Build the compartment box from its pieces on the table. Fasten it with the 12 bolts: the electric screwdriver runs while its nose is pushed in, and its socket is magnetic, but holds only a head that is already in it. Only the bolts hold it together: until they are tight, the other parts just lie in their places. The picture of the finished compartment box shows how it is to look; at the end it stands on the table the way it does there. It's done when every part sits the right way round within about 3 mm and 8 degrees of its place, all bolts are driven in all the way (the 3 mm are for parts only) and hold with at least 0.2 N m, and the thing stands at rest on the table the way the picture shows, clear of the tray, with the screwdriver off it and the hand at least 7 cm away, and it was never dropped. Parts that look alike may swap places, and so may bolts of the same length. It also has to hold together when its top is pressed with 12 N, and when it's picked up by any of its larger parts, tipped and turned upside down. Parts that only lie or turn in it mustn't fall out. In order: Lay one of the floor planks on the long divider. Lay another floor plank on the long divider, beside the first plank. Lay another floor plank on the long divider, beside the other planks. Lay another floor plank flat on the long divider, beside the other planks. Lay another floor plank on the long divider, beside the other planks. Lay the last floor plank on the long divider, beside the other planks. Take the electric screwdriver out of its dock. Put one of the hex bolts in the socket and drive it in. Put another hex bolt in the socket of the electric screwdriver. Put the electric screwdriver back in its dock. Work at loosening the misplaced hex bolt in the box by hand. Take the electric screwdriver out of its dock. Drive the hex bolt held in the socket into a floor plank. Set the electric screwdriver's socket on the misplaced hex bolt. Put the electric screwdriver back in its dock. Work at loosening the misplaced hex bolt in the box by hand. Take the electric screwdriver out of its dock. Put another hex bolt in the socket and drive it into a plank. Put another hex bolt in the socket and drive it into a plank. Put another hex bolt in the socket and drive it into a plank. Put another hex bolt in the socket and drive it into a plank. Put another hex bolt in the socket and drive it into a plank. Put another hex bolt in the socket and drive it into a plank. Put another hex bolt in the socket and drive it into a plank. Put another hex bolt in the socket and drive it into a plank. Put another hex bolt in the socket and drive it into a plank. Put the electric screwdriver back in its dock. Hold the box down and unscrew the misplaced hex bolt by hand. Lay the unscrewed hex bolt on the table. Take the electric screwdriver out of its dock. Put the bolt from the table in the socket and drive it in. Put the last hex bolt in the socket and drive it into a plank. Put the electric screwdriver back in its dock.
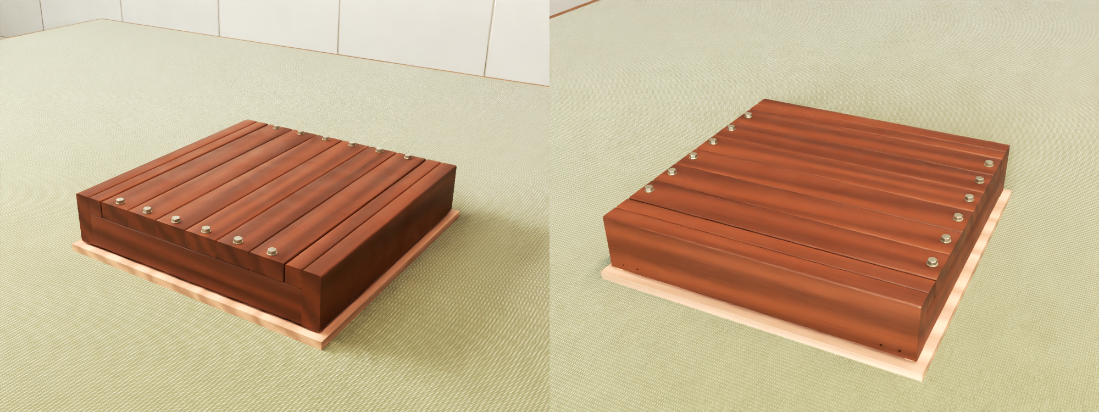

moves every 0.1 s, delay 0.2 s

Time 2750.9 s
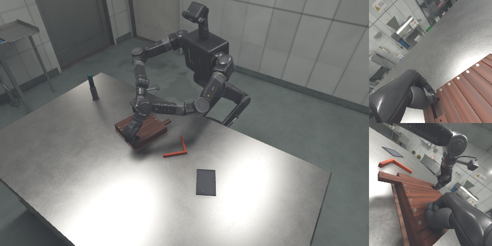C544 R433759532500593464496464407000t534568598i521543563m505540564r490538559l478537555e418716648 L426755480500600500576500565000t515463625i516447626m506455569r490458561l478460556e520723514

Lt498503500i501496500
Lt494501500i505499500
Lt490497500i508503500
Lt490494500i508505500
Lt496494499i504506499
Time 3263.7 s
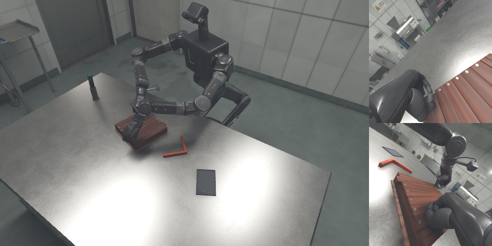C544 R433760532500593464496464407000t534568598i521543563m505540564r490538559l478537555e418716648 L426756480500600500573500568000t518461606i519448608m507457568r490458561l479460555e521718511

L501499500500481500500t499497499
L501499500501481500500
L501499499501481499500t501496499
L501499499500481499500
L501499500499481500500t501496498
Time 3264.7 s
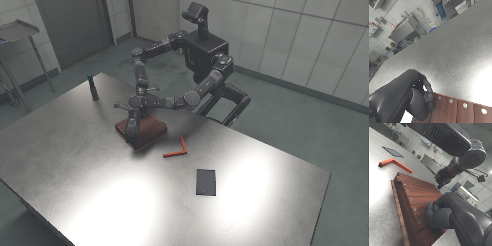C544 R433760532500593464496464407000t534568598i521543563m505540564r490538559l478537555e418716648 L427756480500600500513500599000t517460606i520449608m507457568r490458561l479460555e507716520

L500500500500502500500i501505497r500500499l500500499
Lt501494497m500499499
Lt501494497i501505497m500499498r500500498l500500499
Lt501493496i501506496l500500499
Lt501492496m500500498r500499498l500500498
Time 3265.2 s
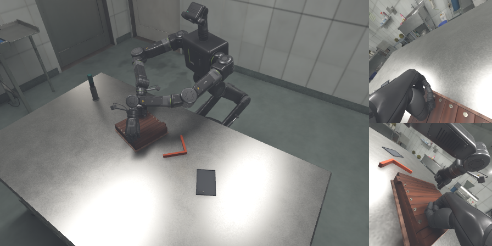C544 R433760532500593464495464407000t534568598i521543563m505540564r490538559l478537555e418716647 L427756479500600500500500600000t517460606i519450607m507456568r490459560l479460555e504715523

Li501507496l500499498
Lt502491495i502508495m500500498r500499498
Ll500499499
Lt501493496i500506496
hold
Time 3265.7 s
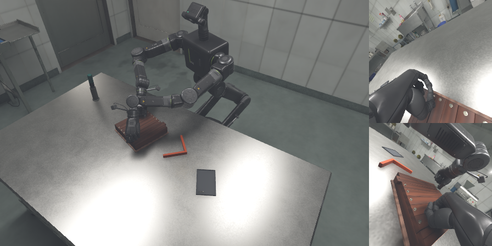C544 R433760532500593464495464407000t534568598i521543563m505540564r490538559l478537555e418716648 L427756480499600500501500600000t518459606i521450607m507456565r490458558l478459552e504715523

L500499500t502493496i501505496
Rt498489510 L500496500500502500500t501498498i500500498m500500502r500501502l501500501
L500494501500506500500t501505500i499492500m499501507r500502506l501502505
L500493500500513500500t501510502i498488501m499501505r500501505l501502507
L500495500500520500500t501509501
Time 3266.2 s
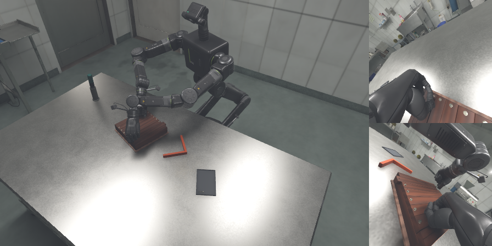C544 R433760532500593464495464407000t534568598i521543563m505540564r490538559l478537555e418716648 L427755480499600500502500600000t517459606i519450607m507456565r490458557l478458552e504715522

L500497499500528500500m500500502r500500502l500501503
L500499500500533500500t500502499
L500499500500535500500m500500502r500500502e526504482
L500499500500535500500m500500502r500500502
Rt498488509 L500499500500536500500m500500502
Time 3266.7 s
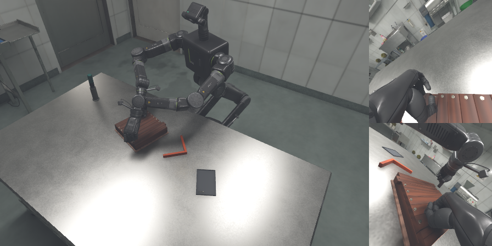C544 R433760532500593464495464407000t534568598i521543563m505540564r490538559l478537555e418716648 L426753480500600500540500591006t518468606i518438608m506457571r490459563l479461559e513718516

L500499500501536500500m500500502r500501501
L499498500501536500500
L499498499500535501500
L499499499500535501500
L500499499500535500500
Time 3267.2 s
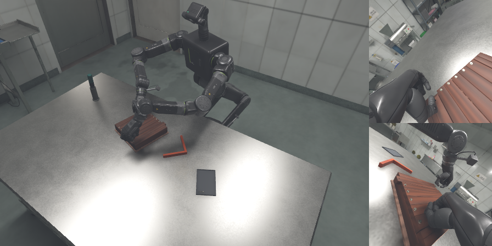C544 R433760532500593464496464407000t534568598i521543563m505540564r490538559l478537555e418716648 L426753480501600500587499549006t518468606i518437608m506457573r490460566l479461559e522718510

L500499500500533500500
L500499501500529500500
L500499501500522500500
L499499501500515500500
L500500500
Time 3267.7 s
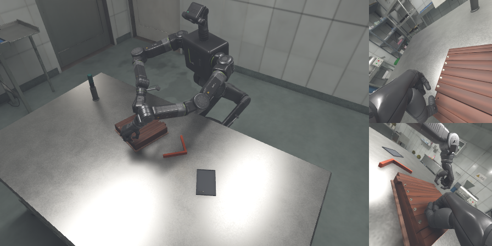C544 R433760532500593464496464407000t534568598i521543563m505540564r490538559l478537555e418716648 L425752479501600500600499493006t518468606i518437608m506457574r490460566l479461559e517714512

hold
Rt498488510
hold
hold
hold
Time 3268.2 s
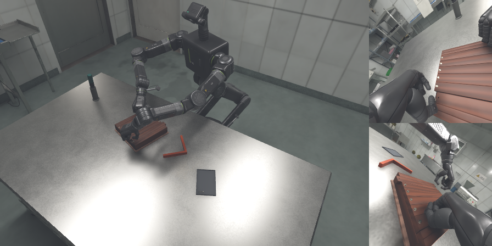C544 R433760532500593464496464407000t534568598i521543563m505540564r490538559l478537555e418716648 L425752480500600500598500480006t518468606i518437608m506457574r490460566l479461559e513711513

hold
hold
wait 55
L500498500t500503500i500497499
L500495500
L500492499500499500500
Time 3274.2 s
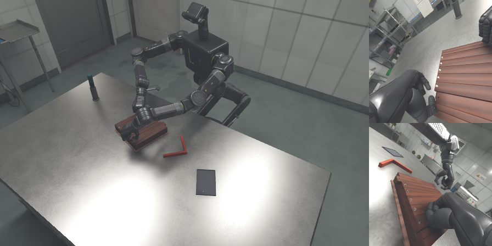C544 R433760532500593464496464407000t534568598i521543563m505540564r490538559l478537555e418716648 L425752480501600500598499480006t518468606i518437608m506457574r490460566l479461559e514711513

L501491499500495500500
L502492498500490500500
L502496498500486500500
L502499497500484500500
L503501498500482500500e515506492
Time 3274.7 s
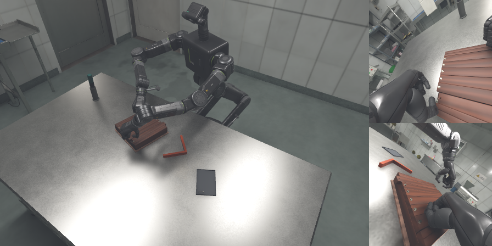C544 R433760532500593464496464407000t534568598i521543563m505540564r490538559l478537555e418716648 L425749479501600500599499487011t518471606i518434607m506457574r490460566l479461559e516711512

L503500497499482500500
L504500497499482500500
L503500498500482500500
L503500498500482500500
L503499498500482500500
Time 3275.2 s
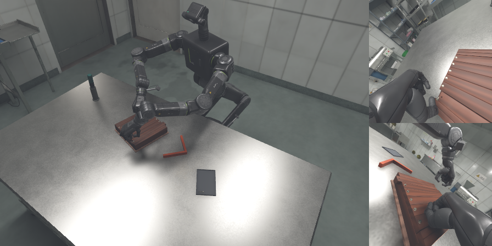C544 R433760532500593464496464407000t534568598i521543563m505540564r490538559l478537555e418716648 L427749477500600499598500518011t518471606i518434607m506457574r490460566l479461559e522714509

L504499497500482500500
L503499497500482500500
L503500498500483500500
L502500499500485500500
L502500499500488500500
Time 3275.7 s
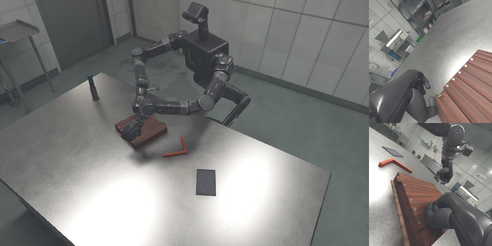C544 R433760532500593464496464407000t534568598i521543563m505540564r490538559l478537555e418716648 L429749476500600499589500545011t518471606i518434607m506457574r490460566l479461559e525716508

L501500499500492500500
L501500499500496500500
hold
hold
hold
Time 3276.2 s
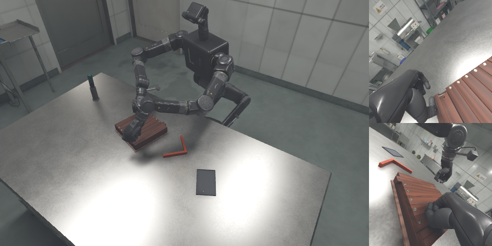C544 R433760532500593464496464407000t534568598i521543563m505540564r490538559l478537555e418716648 L430749475500600500577500564011t518471606i518434607m506457574r490460566l479461559e524716508

hold
Rt498488509
hold
hold
hold
hold
hold
hold
hold
hold
hold
hold
hold
hold
hold
Rt498488510
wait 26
L500502501500496500500t500495500i500505500
L500505502500491500500
L499508504500486500500
L499509504500484500500t500501500i500501500
L499508504500485500500t500498498i501503498m500500499r500500499l500500499
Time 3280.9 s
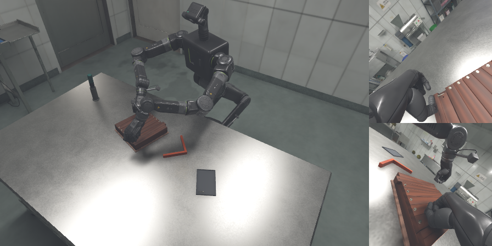C544 R433760532500593464496464407000t534568598i521543563m505540564r490538559l478537555e418716648 L430750476500600500572500570005t518467606i518438608m506457574r490460566l479461559e524717509

L500507502500487499500t500494497i501507497m500500497r500500497l500500497
L500504501500492499500t501492496i502508496m500500497l501500497
L500502501500497500500t501494498i501506498m500500497r500500497l501499497
Lt500504503i499495503m500500502r500500502l500500502
Lm500500502l499500503
